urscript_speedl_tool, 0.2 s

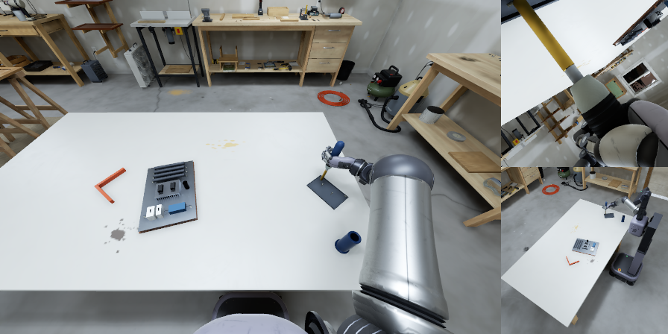R 329 504 513, -4 9 100, -99 16 -6, 0, tips 14 56 98, 17 60 104, 4 31 101, -10 44 100. Base. Head 0 50. Camera 1406, 0 76 65, 100 0 0

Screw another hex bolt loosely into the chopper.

speedl(in_tool([-0.001, -0.002, -0.003, 0.00, 0.00, 0.00]), a=5)
rq_move(255)
set_thumb([0.000, 0.000, 0.000])
set_index([0.000, 0.000, 0.000])
set_middle([0.000, 0.000, 0.000])
set_ring([0.000, 0.000, 0.000])
set_base([0.000, 0.000, 0.00])
set_head([0.00, 0.00])
